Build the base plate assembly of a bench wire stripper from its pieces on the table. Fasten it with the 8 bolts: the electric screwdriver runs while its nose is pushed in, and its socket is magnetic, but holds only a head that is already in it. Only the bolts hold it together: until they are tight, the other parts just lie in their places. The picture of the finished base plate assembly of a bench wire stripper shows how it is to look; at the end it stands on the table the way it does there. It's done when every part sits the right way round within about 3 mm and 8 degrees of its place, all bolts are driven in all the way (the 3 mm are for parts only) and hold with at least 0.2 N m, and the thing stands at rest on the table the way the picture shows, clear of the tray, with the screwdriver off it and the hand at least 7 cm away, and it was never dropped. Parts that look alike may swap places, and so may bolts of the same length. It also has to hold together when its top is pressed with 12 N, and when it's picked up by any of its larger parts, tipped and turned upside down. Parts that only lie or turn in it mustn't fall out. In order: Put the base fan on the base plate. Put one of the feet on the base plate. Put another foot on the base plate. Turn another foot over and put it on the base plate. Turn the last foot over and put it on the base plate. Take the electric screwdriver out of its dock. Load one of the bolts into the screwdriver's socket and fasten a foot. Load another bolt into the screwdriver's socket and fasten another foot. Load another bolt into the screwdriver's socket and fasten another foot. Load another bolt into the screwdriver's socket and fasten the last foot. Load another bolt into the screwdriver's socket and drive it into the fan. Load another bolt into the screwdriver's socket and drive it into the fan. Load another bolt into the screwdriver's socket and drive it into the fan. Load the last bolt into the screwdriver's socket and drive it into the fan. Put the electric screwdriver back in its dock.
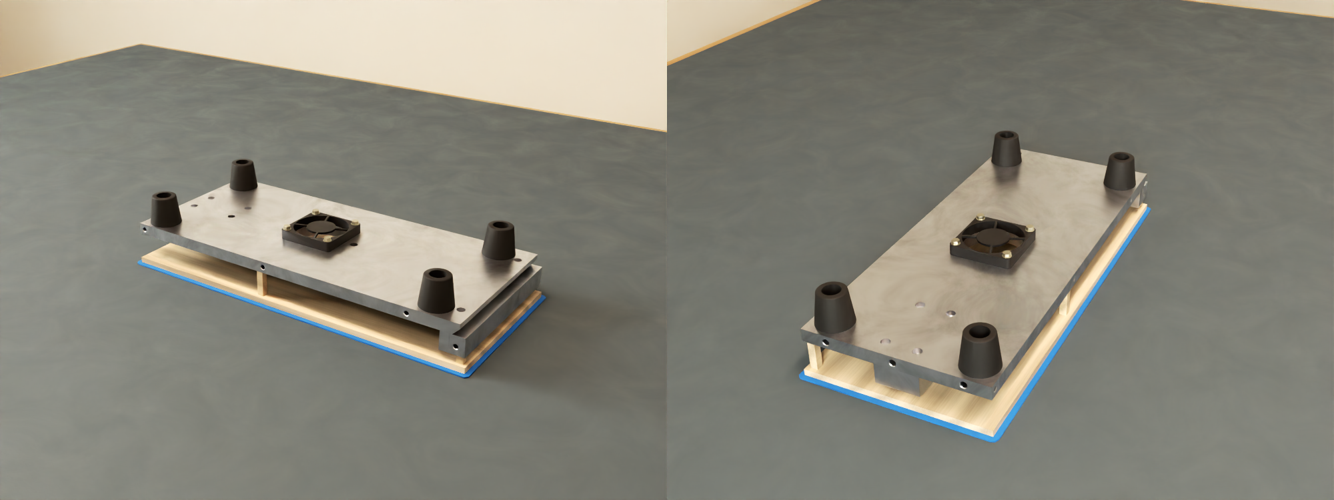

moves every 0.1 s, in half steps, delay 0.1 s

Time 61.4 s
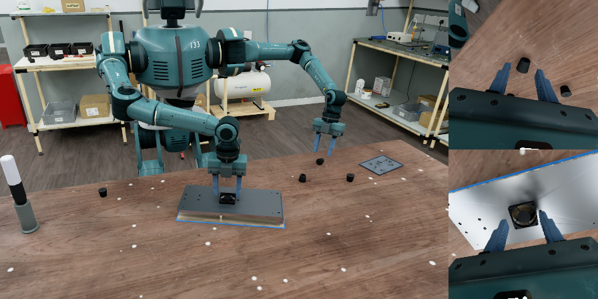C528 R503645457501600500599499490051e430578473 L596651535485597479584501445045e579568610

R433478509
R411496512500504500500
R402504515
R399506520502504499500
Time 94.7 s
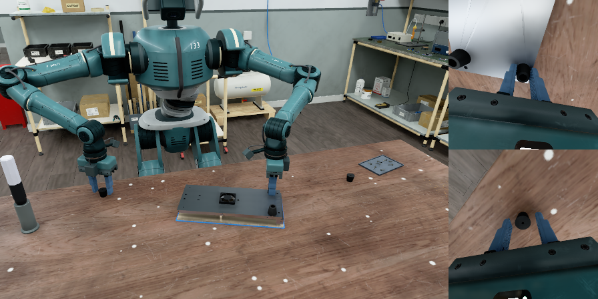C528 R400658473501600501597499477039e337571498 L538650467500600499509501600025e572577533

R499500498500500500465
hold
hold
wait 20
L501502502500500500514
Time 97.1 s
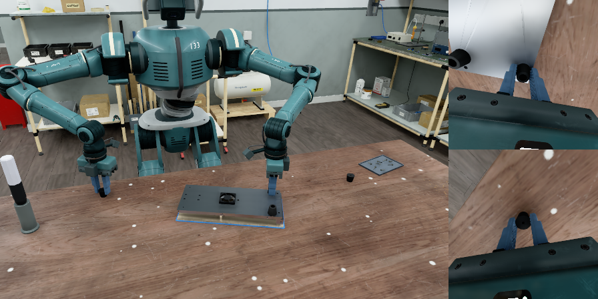C528 R400658473501600501597500477025e337571497 L538650467500600499509501600025e572577533

hold
hold
hold
R500490500499500498500 L498492501500498500500
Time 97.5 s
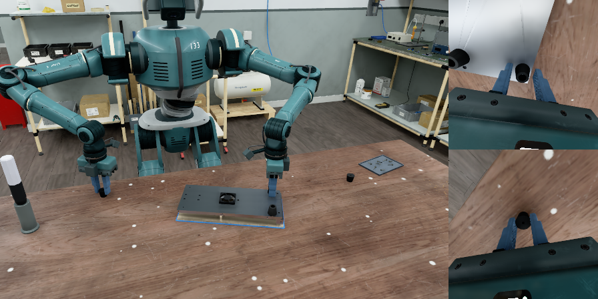C528 R400658473501600501597500477025e337571497 L538650467500600499509501600039e572577533

R500468500501502496500 L498470501501496502500
R502450499502504493500 L494450500500492506506
R512444498504506492500 L489444499499488509500
R523450495506512487500 L484450497498484513500
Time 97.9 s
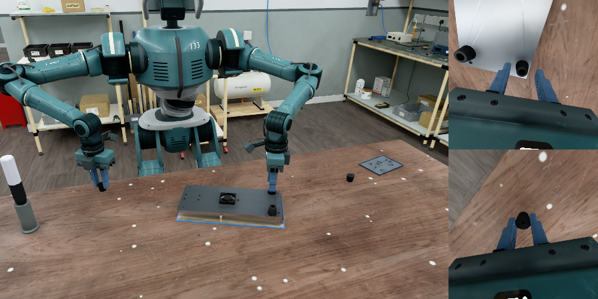C528 R401650473504600501597496475025e335570500 L537643467498600499504501600045e573575534

R539462492514518477500 L476464497498476521500
R553470487518524465500 L465478496500466527500
R572472483522532457500 L449484493501456535500
R588470480528536451500e512500484 L436486491501450544500
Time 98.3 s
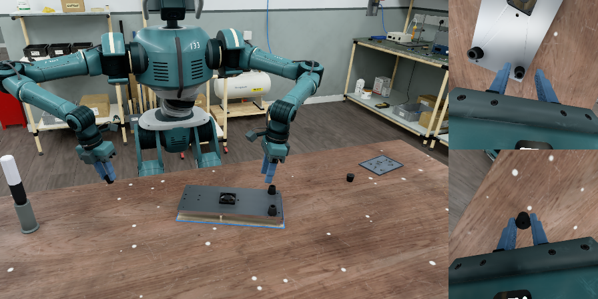C528 R410642471524597510590482460025e334568501 L532636466482598496484501599045e575574536

R604464477536540442500 L424484493506444551500
R609460473544540440500 L418482493509442556500
R609460472550538440500 L415480489518442562500
R606458470554534441500 L416476487523444564500
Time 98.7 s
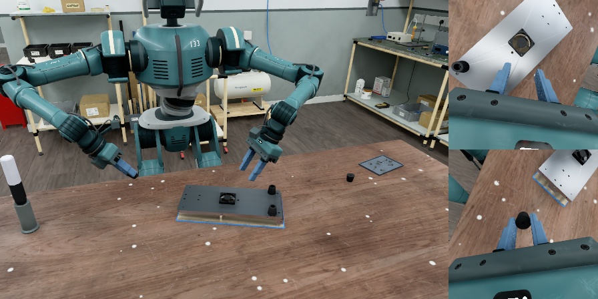C528 R432635466564574522563467430025e338570496 L516632464450586487448483584045e576578540

R605456473559530441500e540548462 L416478487527448565500
R598456477556522446500 L419478490531454566500
R587456476552516454500 L419474490536458568500e485548507
R572460481546510460500 L421470490541464569500
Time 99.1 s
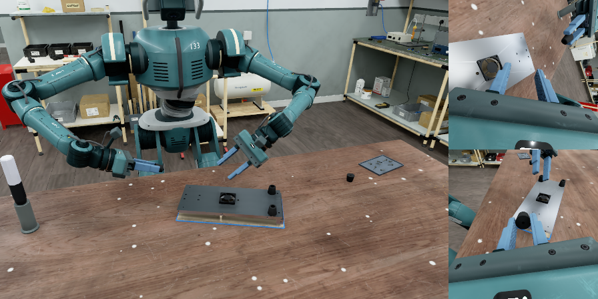C528 R454626461590532529536481409025e346580488 L499627462421558478441440553045e575587542

R558470486538508467500 L424474493543472568500
R543482490528506476500 L432478497541480562500
R530486495518504484500 L440478496537486555500
R518492496512502490500 L446478496532490548500
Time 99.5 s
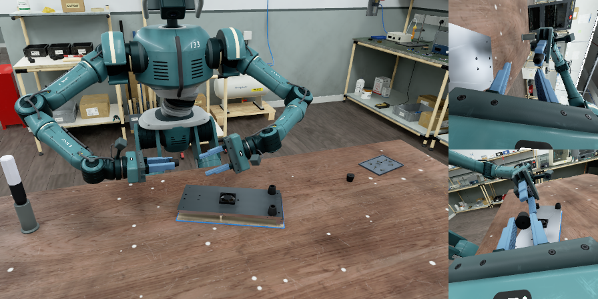C528 R465620459596504529529498404025e355589484 L484622460406524474471406520045e569598542

L459484496525492538500
L472488498517494528500
R500500500500502500500 L483492499512496519500
L489494497508498512500
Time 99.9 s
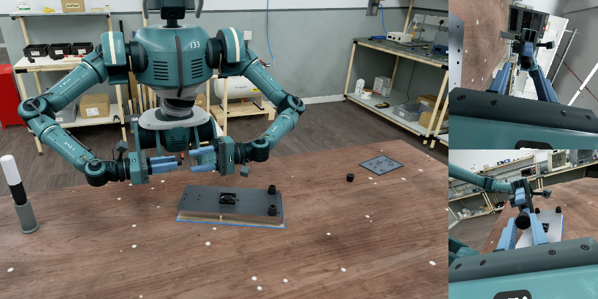C528 R467619458596500529529501404025e357592484 L476620460404503472496400502045e563607542

hold
hold
hold
hold
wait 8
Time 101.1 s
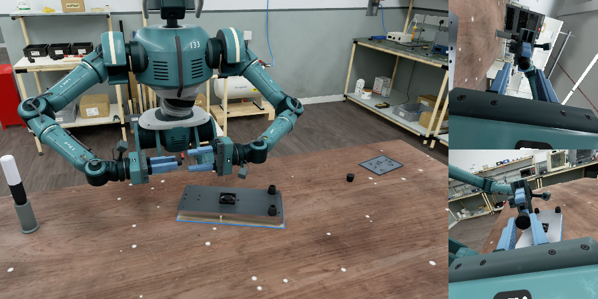C528 R467619458596500528528501404025e357592484 L475619459404501471499400499045e562609542

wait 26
L491500499
L477498493499502503500
L472498490
L476496491501502502500
L479498494
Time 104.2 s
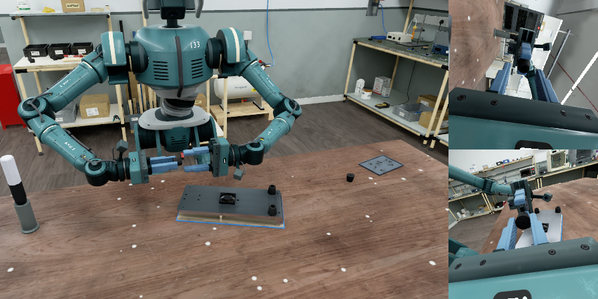C528 R467619458596500528528501404025e357592484 L471619458404499472501400500045e559610540

L480498496
L484498497
L491498499
hold
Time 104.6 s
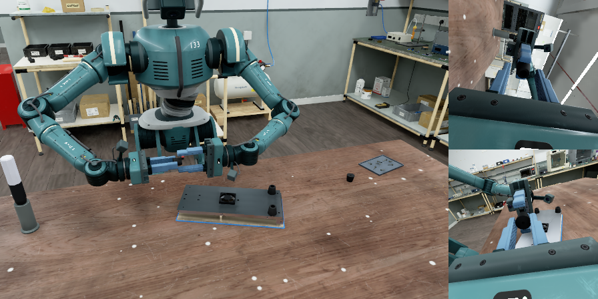C528 R467619458596500528528501404025e357592484 L467618457404499473501400500045e557610538

hold
L501500502500500500460
L500500500500500500460
L500500500500500500460
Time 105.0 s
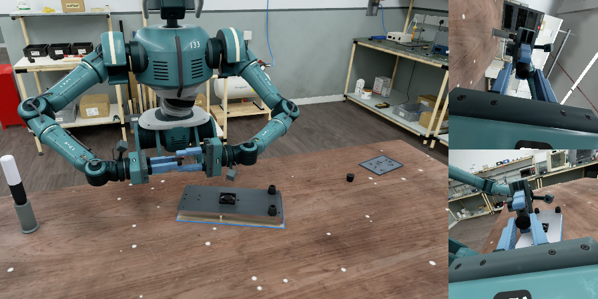C528 R467619458596500528528501404025e357592484 L467618457404499473501400500037e557610538

hold
hold
hold
hold
R500500500
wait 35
R500500500500500500515
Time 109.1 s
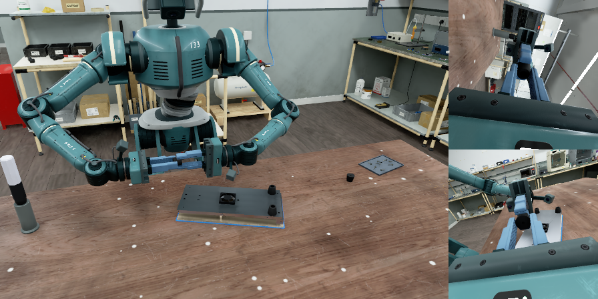C528 R467619458596500528528501404025e357592484 L467618457404499473501400500023e557610538

hold
hold
hold
hold
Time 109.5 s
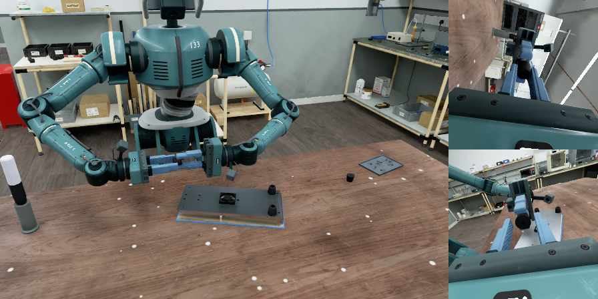C528 R467619458596500528528501404040e357592484 L467618457404499473501400500023e557610538

R487502498 L509502503497500497500
R470502493 L520504510496502493500
R456502489 L519508515492504482500
R452498488500498500504 L507514517486506469500
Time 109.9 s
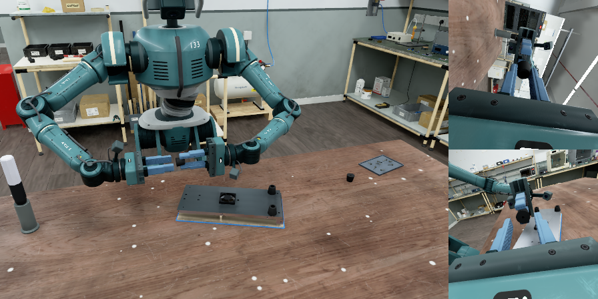C528 R463619457596500528528501404040e356591485 L469619459404502473497400502023e559609539

R447498485 L501520516477508455500
R445500484500500500500 L498526520473512443500
R450502487 L498530521469516434500
R461500489 L499534523467520429500
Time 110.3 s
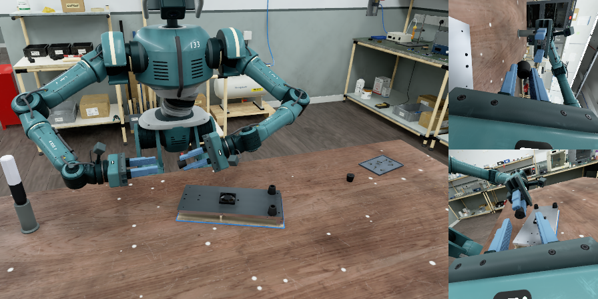C528 R453619455596500528528501404044e351589488 L470622462407527477469406517023e565598536

R477498493 L502536527468528426500
L505534528472536427500e484392438
Re501496497 L507536527476542426500
L510538524478542425500
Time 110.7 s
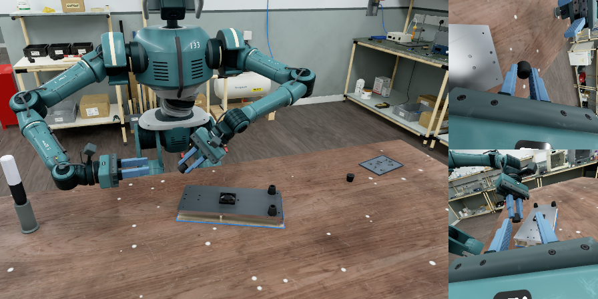C528 R448619453596500528528501404044e349589489 L470630468431571483432445549023e566577525

L511534520484546430500
R500502500 L511534515494550435500
L511528509501548443500
L510524505503542451500
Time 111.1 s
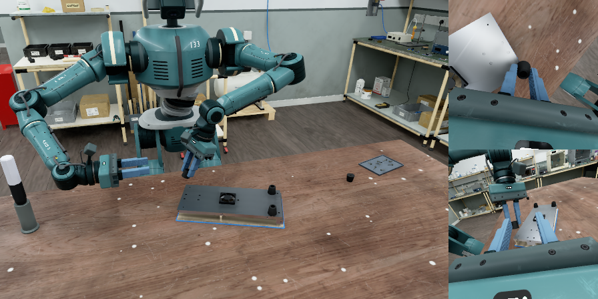C528 R448619453596500528528501404044e349588489 L472637472469595494437485576023e553562512

L508520504502534460500
L507514502502526468500
L505510503502518479500
L504506501500512487500
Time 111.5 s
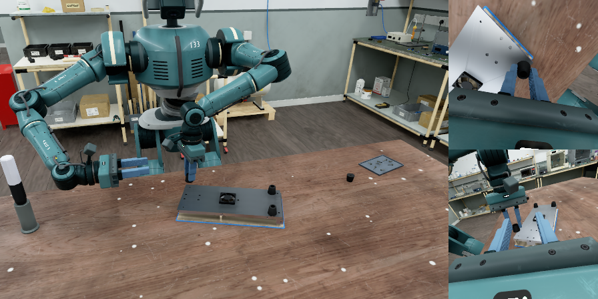C528 R448619453596500528528501404044e349588489 L473641472494600499452498588023e540558505

L503504501499506492500
L500502500
hold
hold
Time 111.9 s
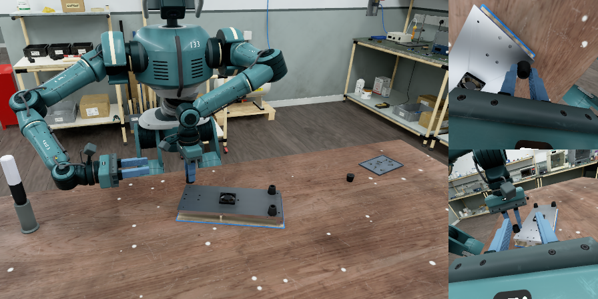C528 R448619453596500528528501404044e349588489 L473642473501600499458501591023e536558503

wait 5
L500502500
L500510500
L500516500
L499518503
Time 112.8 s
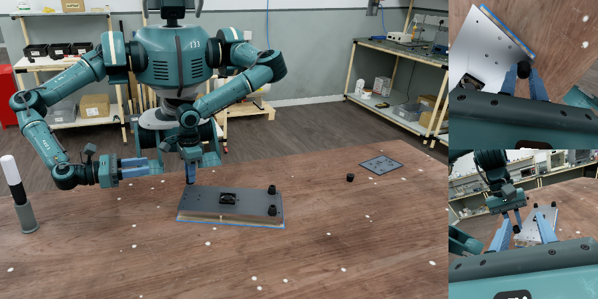C528 R448619453596500528528501404044e349588489 L473643473501600500457501590023e536558503

L499518503
L498514501
L500510500
L500506500
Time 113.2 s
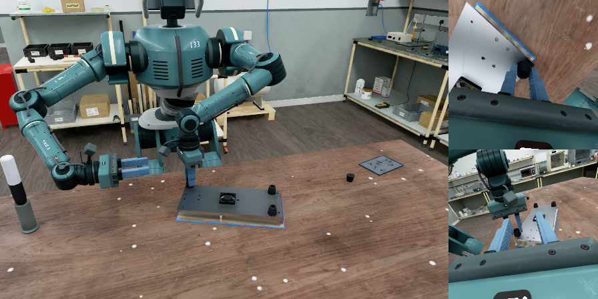C528 R448619453596500528528501404044e349588489 L473647473500600500457501590023e536560503

L500506500
hold
L500504500
hold
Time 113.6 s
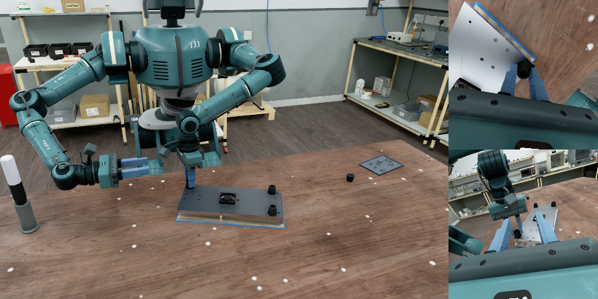C528 R448619453596500528528501404044e349588489 L473648473500600499457501590023e535561503

L500502500
L500502500
L500504500
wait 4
Le517538507
hold
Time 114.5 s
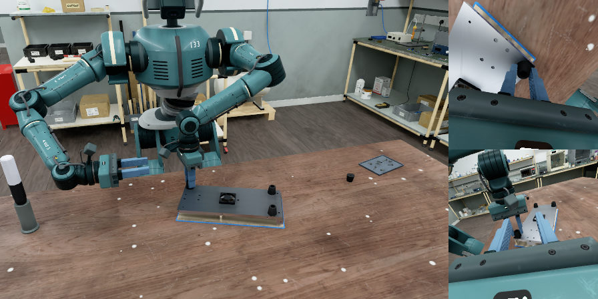C528 R448619453596500528528501404044e349588489 L473648473501600499457501590023e535561503

hold
hold
R500502500
hold
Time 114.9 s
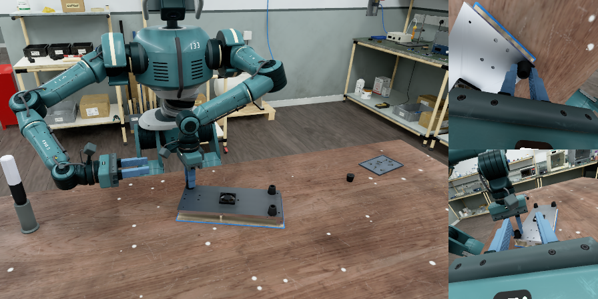C528 R448619453596500528528501404044e349588489 L473648473501600499457501590023e537566504

hold
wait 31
L500504500500502500515
hold
hold
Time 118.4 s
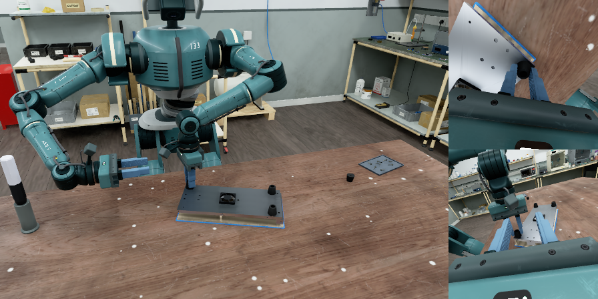C528 R448619453596500528528501404044e349588489 L473648473501600499458501591024e537566504

hold
L500486500500498500500
L500464500
L509446501500496500506
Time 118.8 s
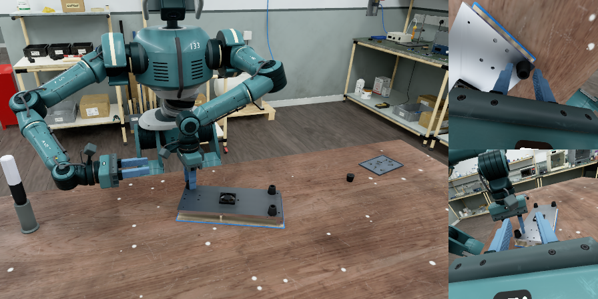C528 R448619453596500528528501404044e349588489 L473648473501600500458501591038e537566504

L523442505500492500500
L549456508500484500500
L577478511501478502500
L600496516500472500500
